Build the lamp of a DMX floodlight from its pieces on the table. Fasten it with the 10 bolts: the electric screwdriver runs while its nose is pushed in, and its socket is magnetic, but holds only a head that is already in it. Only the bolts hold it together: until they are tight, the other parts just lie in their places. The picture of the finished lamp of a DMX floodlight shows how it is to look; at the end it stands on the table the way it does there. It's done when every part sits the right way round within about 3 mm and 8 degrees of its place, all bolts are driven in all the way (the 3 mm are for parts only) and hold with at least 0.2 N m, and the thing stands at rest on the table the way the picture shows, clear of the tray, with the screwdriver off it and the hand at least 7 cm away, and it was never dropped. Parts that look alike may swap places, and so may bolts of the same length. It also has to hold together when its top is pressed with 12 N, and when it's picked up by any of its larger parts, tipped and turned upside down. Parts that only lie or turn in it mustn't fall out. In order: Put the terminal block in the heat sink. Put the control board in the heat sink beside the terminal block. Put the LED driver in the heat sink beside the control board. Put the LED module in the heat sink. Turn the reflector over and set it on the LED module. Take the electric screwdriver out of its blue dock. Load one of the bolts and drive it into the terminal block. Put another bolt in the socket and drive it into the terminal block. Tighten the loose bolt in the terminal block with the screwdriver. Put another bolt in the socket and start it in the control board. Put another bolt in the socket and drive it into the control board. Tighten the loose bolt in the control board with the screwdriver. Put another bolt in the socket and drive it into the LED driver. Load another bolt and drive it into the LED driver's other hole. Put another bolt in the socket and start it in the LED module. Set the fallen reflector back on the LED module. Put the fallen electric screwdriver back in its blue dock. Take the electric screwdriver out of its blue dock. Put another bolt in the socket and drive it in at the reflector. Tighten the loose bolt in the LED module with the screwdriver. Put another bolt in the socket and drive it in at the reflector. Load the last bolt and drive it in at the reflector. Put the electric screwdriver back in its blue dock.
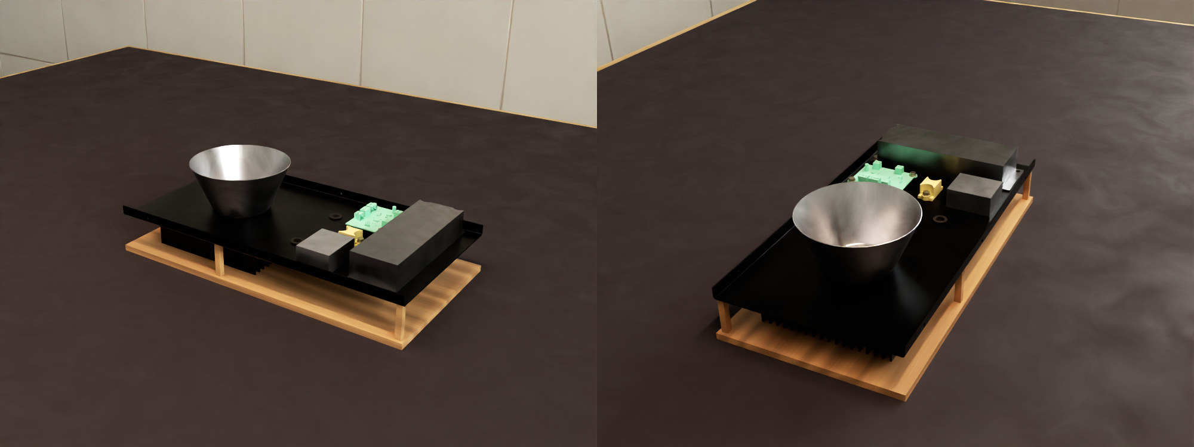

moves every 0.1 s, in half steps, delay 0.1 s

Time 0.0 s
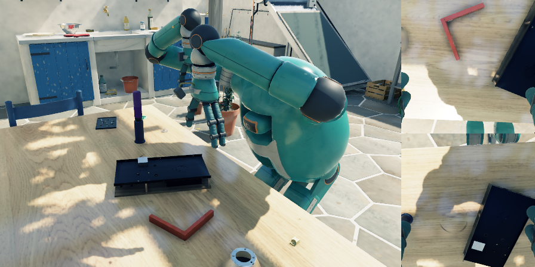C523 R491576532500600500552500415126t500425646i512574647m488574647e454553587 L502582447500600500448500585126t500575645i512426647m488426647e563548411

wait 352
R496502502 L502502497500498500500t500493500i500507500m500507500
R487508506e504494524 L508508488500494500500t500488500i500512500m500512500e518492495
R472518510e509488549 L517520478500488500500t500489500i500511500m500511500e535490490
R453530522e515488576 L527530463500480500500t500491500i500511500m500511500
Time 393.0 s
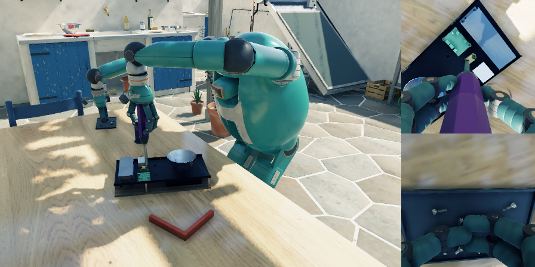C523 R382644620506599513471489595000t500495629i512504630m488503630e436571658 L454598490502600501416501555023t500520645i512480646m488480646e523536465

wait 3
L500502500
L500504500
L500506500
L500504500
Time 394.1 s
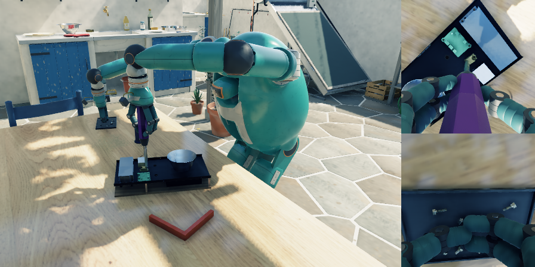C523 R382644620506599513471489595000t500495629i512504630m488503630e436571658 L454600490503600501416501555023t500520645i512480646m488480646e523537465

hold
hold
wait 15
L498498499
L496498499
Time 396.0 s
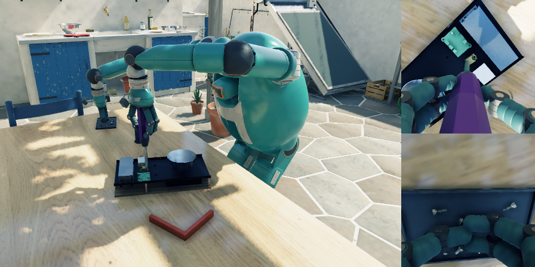C523 R382644620506599513471489595000t500495629i512504630m488503630e436571658 L454600490502600501416501555023t500520645i512480646m488480646e523537465

hold
L499500502
L500502500
L500504500
hold
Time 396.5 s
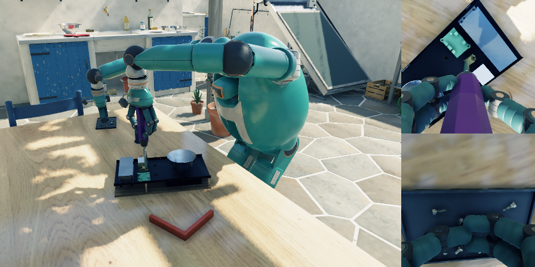C523 R382644620506599513471489595000t500495629i512504630m488503630e436571658 L454601490502600501416501555023t500520645i512480646m488480646e523537465

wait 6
Lm500510497
hold
hold
hold
L500498500
hold
L500500500
L500502500
hold
hold
hold
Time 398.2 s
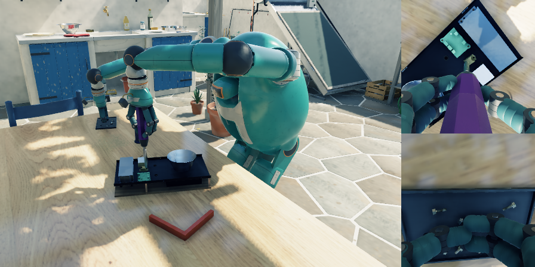C523 R382644620506599513471489595000t500495629i512504630m488503630e436571658 L454601490503600501416501555023t500520645i512480646m488480646e523537465

hold
hold
hold
L500502500
hold
hold
hold
hold
L500498500
L500496500
L500498500
L500502500
hold
hold
L500502500i500511497
hold
hold
hold
Lt500485494
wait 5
L500498500
L500496500
L500500500
L500502500
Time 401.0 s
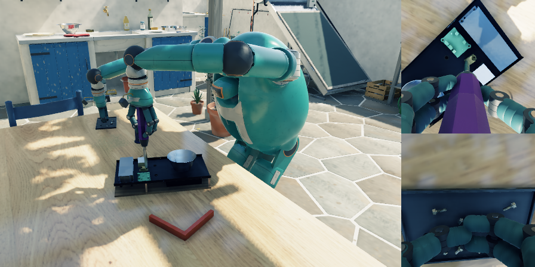C523 R382644620506599513471489595000t500495629i512504630m488503630e436571658 L454601490503600501416501555023t500519645i512479646m488480646e523537465

L500502500
hold
Lm500510497
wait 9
L500500500
L500498500
hold
L497502501
hold
hold
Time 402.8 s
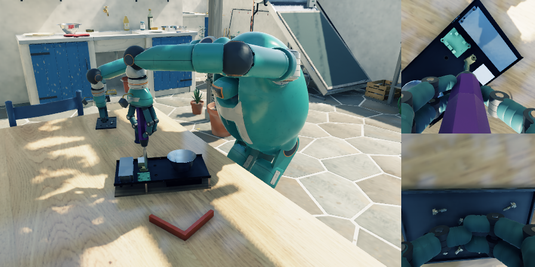C523 R382644620506599513471489595000t500495629i512504630m488503630e436571658 L454601490503600501416501555023t500519645i512479646m488480646e523537465

hold
L500502500
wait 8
L500498500
hold
L500500500
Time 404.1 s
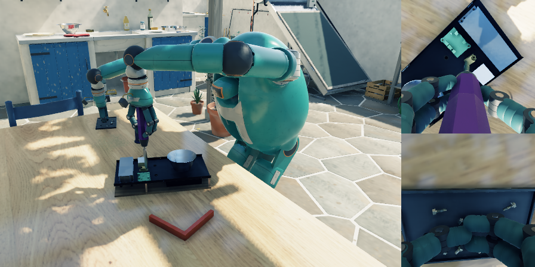C523 R382644620506599513471489595000t500495629i512504630m488503630e436571658 L454600490503600501416502555023t500519645i512479646m488480646e523537465

L500502500
hold
hold
hold
hold
Li500512496
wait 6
L500500500
L500498500
hold
L498502499
hold
L500502500
hold
hold
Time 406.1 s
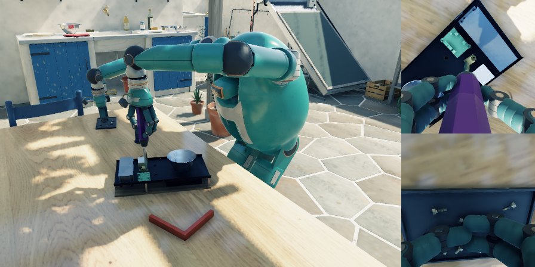C523 R382644620506599513471489595000t500495629i512504630m488503630e436571658 L454601490503600501416501555023t500519645i512480646m488480646e523538465

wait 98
L500498500
L500494500499500502500
L502494501
L502494501501500503500
L503496502499500504500
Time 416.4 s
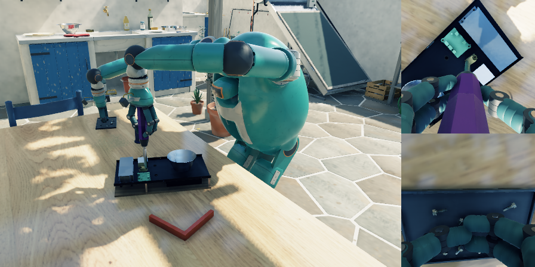C523 R382644620506599513471489595000t500495629i512504630m488503630e436571658 L454600490502600501416501555023t500519645i512480646m488480646e523537465

hold
L502498501
hold
hold
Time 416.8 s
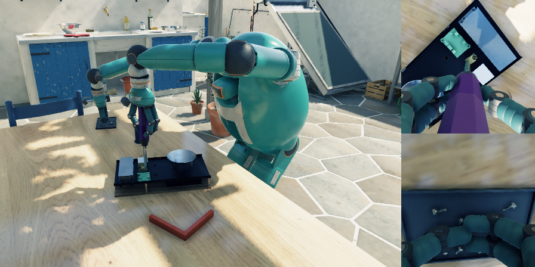C523 R382644620506599513471489595000t500495629i512504630m488503630e436571658 L454600490500600501416500555023t500519645i512480646m488480646e524537464

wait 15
L502498501
L503498499
L503498499
L503498499
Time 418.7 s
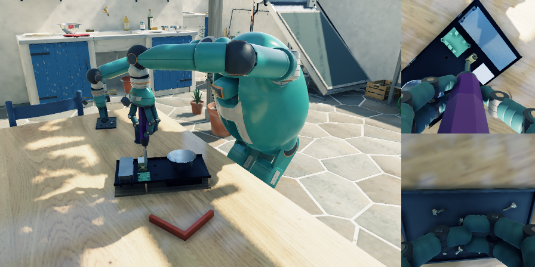C523 R382644620506599513471489595000t500495629i512504630m488503630e436571658 L455600490500600501416500555023t500519645i512480646m488480646e524537464

L502498501
hold
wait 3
L500500500
Lt500486494
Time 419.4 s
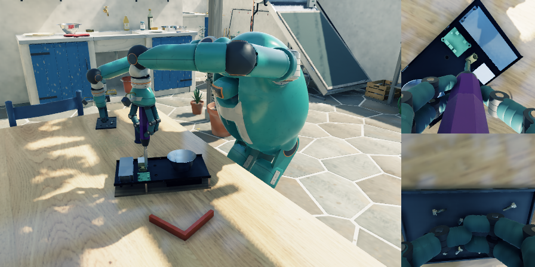C523 R382644620506599513471489595000t500495629i512504630m488503630e436571658 L455600490500600501416500555023t500519645i512480646m488480646e525537464

L500498500
hold
hold
Lt500485494
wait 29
Lt500486494
hold
hold
hold
hold
hold
hold
hold
hold
hold
hold
hold
Lm500511497
L502500501
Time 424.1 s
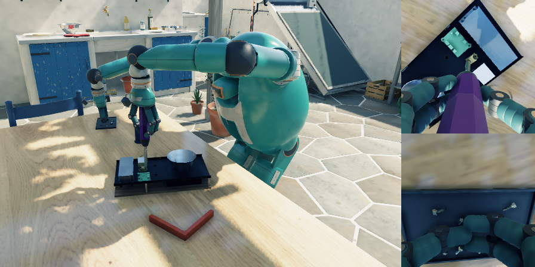C523 R382644620506599513471489595000t500495629i512504630m488503630e436571658 L455600490500600501416500555023t500519645i512479646m488480646e525537464

L500502500
L500504500m500511496
L500504500
hold
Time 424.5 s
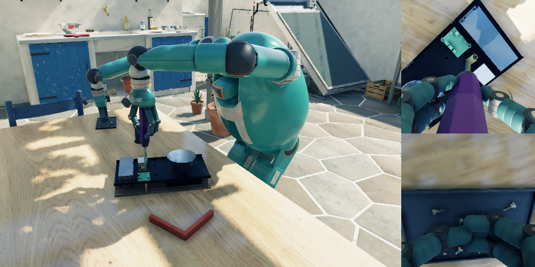C523 R382644620506599513471489595000t500495629i512504630m488503630e436571658 L455601490500600501416500555023t500519645i512479646m488480646e525537464

hold
hold
Lt500485494
hold
Li500513495
hold
hold
Li500513496
Lm500512496
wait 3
L500498500
L500494500
L500492500
hold
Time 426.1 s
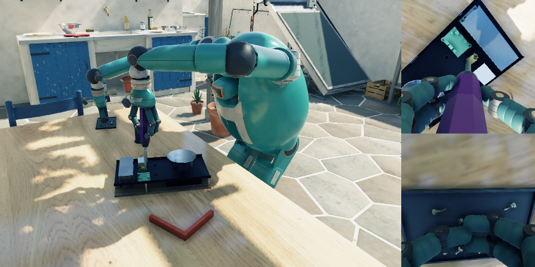C523 R382644620506599513471489595000t500495629i512504630m488503630e436571658 L455601490500600501416500555023t500519645i512479646m488480646e525537464

L500496500
L500500500
L500502500
L502502501
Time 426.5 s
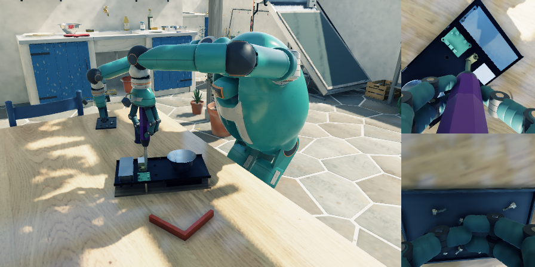C523 R382644620506599513471489595000t500495629i512504630m488503630e436571658 L455601490500600501416500555023t500519645i512479646m488480646e525537464

L502502501
hold
hold
hold
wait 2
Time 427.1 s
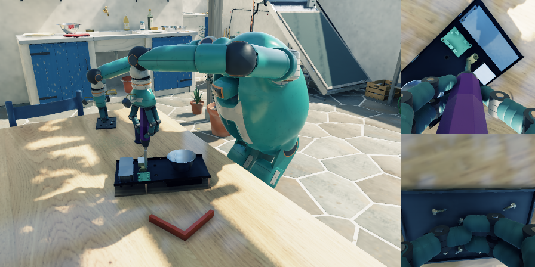C523 R382644620506599513471489595000t500495629i512504630m488503630e436571658 L455601490500600501416500555023t500519645i512479646m488480646e525537463

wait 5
L500498500
L500494500
L501492498
hold
L500496500
L499500502
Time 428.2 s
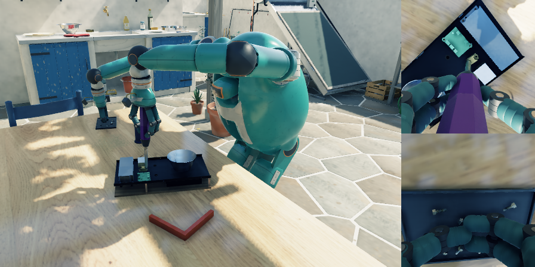C523 R382644620506599513471489595000t500495629i512504630m488503630e436571658 L455600490500600501416500555023t500519645i512479646m488480646e525537463

L500504500
L500504500
L500502500
hold
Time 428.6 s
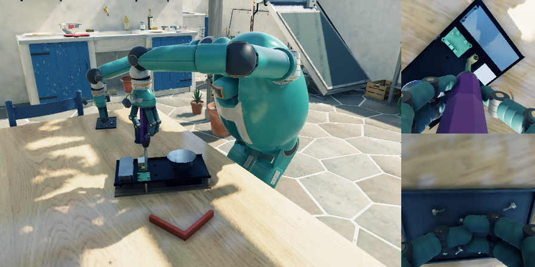C523 R382644620506599513471489595000t500495629i512504630m488503630e436571658 L455601490500600501416500555023t500519645i512479646m488480646e525537463

hold
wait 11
L500504500e499496502
L500508500
L500510500
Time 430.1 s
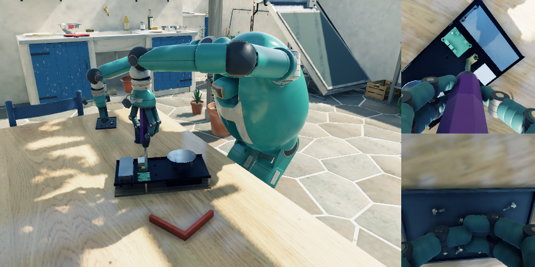C523 R382643620506599513471489595000t500495629i512504630m488503630e436571658 L455601490500600501416500555022t500519645i512479646m488480646e525537463

L500512500
hold
hold
hold
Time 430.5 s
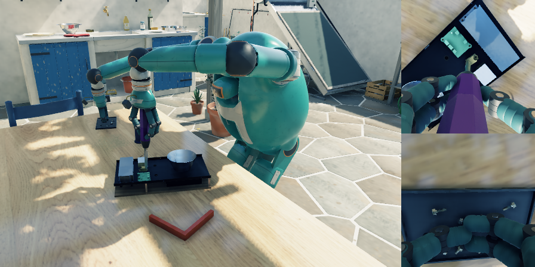C523 R382644620506599513471489595000t500495629i512504630m488503630e436571658 L455602490500600501416500555022t500519645i512480646m488480646e525537464

hold
hold
hold
hold
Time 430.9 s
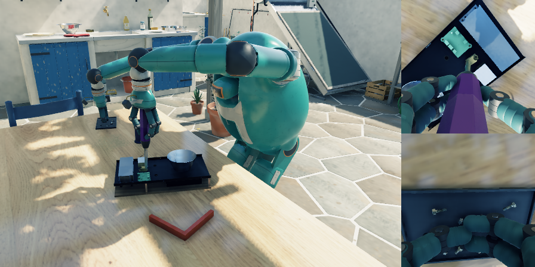C523 R382644620506599513471489595000t500495629i512504630m488503630e436571658 L455602490500600501416500555022t500519645i512480646m488480646e525537464

hold
hold
hold
hold
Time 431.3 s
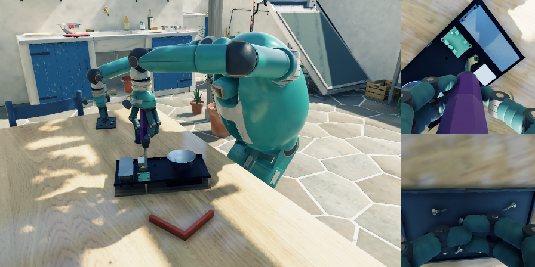C523 R382644620506599513471489595000t500495629i512504630m488503630e436571658 L455602490500600501416500555022t500519645i512480646m488480646e525537464

L501504498
L501500498
L500496500
hold
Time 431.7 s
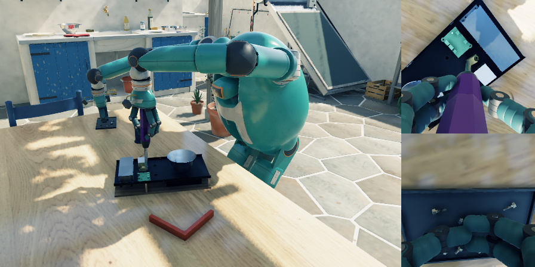C523 R382644620506599513471489595000t500495629i512504630m488503630e436571658 L455602490500600501416500555022t500519645i512480646m488480646e525537463

hold
hold
hold
hold
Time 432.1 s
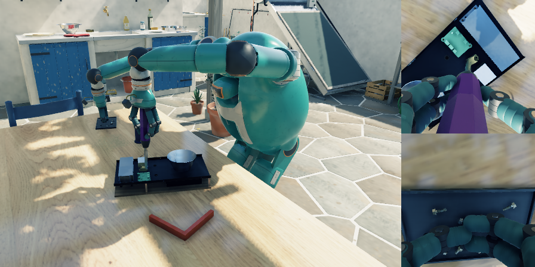C523 R382644620506599513471489595000t500495629i512504630m488503630e436571658 L455602490500600501416500555022t500519645i512480646m488480646e525537463

hold
hold
hold
hold
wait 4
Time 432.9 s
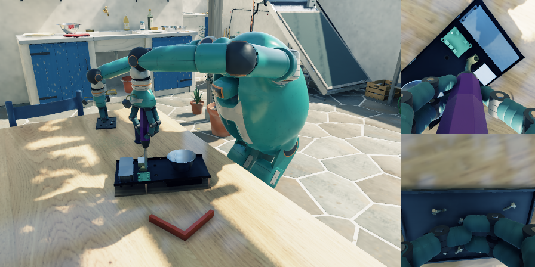C523 R382644620506599513471489595000t500495629i512504630m488503630e436571658 L455602490500600501416500555022t500519645i512480646m488480646e525537464

Lt500486495
hold
hold
hold
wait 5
